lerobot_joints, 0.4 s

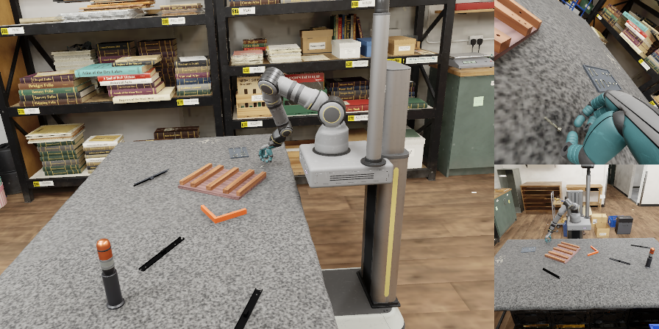R joints 13 58 -44 125 -40 -44 66, 311 -316 15, 8 7 -99, 64 -77 0, 3, tips 15 28 90, 15 51 91, 5 37 62. Torso joints 571. Base. Camera 391 1571 743, 0 -93 -36, -100 2 -6
{"j1.pos": 13.0, "j2.pos": 58.5, "j3.pos": -43.7, "j4.pos": 124.7, "j5.pos": -39.8, "j6.pos": -44.4, "j7.pos": 66.4, "grip.pos": 4, "thumb_x.pos": 14.7, "thumb_y.pos": 28.2, "thumb_z.pos": 90.2, "index_x.pos": 15.2, "index_y.pos": 50.6, "index_z.pos": 91.4, "middle_x.pos": 5.3, "middle_y.pos": 36.7, "middle_z.pos": 62.2, "t1.pos": 571.0, "forward.pos": 0.0, "left.pos": 0.0, "turn_left.pos": 0.0}

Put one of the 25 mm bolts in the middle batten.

{"j1.pos": 11.7, "j2.pos": 58.7, "j3.pos": -43.0, "j4.pos": 125.0, "j5.pos": -37.9, "j6.pos": -43.7, "j7.pos": 66.0, "grip.pos": 3, "thumb_x.pos": 14.8, "thumb_y.pos": 29.0, "thumb_z.pos": 90.2, "index_x.pos": 14.9, "index_y.pos": 49.8, "index_z.pos": 91.3, "middle_x.pos": 5.3, "middle_y.pos": 36.7, "middle_z.pos": 62.3, "t1.pos": 571.0, "forward.pos": 0.0, "left.pos": 0.0, "turn_left.pos": 0.0}
